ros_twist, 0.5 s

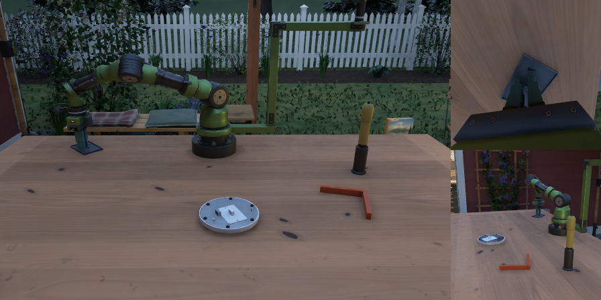R -20 -506 17, 0 0 -100, -99 11 0, 13. Camera 1311 31 539, -92 1 -38, 1 100 0

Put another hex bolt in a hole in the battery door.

twist: {linear: {x: 0.000, y: 0.000, z: -0.003}, angular: {x: 0.00, y: 0.00, z: 0.00}}
gripper: {position: 0.008}
